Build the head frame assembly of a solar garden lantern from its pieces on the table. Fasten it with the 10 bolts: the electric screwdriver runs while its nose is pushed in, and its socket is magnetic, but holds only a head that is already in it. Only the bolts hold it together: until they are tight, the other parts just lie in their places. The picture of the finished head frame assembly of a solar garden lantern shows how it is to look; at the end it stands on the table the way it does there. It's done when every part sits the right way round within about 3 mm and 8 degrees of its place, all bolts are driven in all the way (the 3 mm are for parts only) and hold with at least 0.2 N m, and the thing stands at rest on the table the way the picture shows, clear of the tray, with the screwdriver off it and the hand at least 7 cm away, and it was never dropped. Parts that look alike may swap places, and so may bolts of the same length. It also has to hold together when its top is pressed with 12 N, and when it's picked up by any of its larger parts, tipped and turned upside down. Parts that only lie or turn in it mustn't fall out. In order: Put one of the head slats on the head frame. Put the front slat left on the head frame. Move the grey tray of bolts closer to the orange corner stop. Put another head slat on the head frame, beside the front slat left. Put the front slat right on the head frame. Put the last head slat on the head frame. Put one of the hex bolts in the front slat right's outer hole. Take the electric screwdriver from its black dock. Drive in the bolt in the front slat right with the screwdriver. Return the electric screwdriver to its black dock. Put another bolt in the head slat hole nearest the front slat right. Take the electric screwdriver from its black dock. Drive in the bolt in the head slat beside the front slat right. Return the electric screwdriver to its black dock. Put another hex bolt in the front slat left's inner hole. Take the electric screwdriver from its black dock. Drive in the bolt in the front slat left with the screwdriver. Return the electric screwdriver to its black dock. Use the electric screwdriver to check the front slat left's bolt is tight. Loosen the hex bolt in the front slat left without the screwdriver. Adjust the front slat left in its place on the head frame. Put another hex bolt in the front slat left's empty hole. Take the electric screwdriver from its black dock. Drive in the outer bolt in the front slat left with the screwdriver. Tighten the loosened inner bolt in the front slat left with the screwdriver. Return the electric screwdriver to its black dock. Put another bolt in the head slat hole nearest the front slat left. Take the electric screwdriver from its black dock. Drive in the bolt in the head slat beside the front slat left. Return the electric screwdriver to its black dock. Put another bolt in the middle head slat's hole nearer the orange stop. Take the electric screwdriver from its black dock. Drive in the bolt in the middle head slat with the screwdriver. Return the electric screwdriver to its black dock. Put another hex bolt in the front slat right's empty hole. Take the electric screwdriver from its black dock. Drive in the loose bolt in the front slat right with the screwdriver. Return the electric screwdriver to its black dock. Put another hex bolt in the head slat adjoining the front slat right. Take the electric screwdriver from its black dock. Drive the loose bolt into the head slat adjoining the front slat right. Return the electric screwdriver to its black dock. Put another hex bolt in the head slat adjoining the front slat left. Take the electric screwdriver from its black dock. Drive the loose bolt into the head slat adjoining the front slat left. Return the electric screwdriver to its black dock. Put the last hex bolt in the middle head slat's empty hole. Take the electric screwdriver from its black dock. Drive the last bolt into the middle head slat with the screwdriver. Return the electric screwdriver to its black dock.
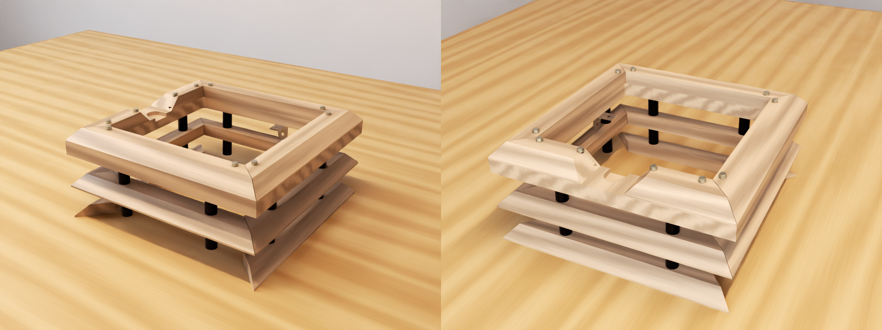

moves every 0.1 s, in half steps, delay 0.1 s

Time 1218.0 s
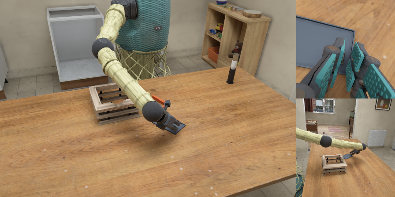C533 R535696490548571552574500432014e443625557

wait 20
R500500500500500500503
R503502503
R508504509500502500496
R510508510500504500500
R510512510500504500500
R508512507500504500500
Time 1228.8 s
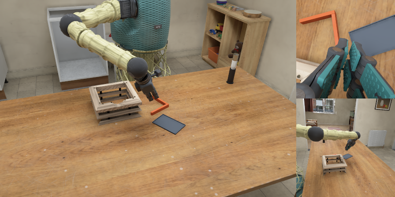C533 R506666509528586542525536410006e403596566

R423502544507520541500e464482519
R423502544504520540500
R423504544504520540500
R423500542501520540500
R422500540500520541500e468490521
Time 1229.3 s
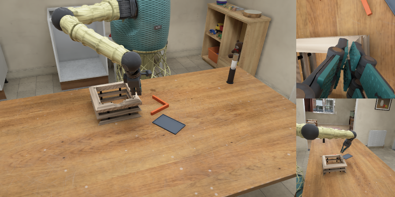C533 R485667521504590543494543410006e392591571

R420500541500520541500
R419502543498520542500
R420500541497520541500
R420502541494520541500e465498521
R423502542493518539500
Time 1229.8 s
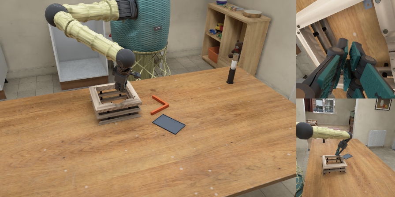C533 R464667532480588543462533414006e383588578

R426504542493518539500e474480521
R432504540493516536500e485464520
R441500535492514532500e493456516
R451504529493512526500e499460511
R459510523495510522500e504464505
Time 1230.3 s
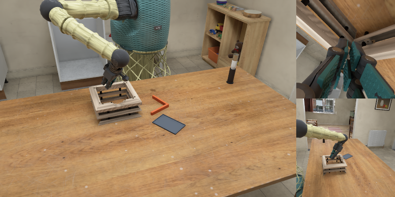C533 R445668543459581542441512420006e376582584

R473520514497506515500e513470497
R487528506499502508500e521472491
R497524503e521478491
R500514500498500501500e518480493
R500506500
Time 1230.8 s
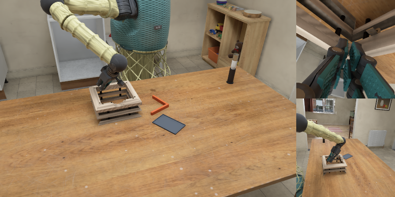C533 R439673546452577542437503423006e379574583

hold
hold
hold
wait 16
R500498503495500504500
R495498507491500508500
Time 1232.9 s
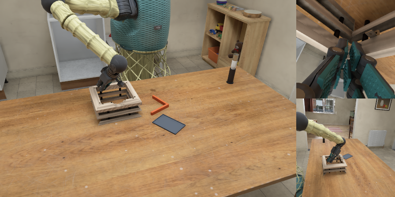C533 R439674546452577541437502423006e380573583

R492498509491500508500
R491498508
R492500506
R493500508
R492500509
